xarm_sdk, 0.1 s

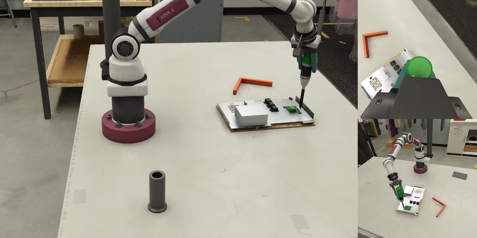R 586 55 941, 32 39 -87, 77 -64 0, 33. Camera 1 -1324 1496, 11 88 -47, 99 -11 2
arm.set_servo_cartesian([585.9, 55.1, 940.9, -179.8, -30.0, 50.1])
arm.set_gripper_position(356)

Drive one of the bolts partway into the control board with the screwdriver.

arm.set_servo_cartesian([585.8, 55.1, 939.9, -179.8, -30.1, 50.1])
arm.set_gripper_position(252)
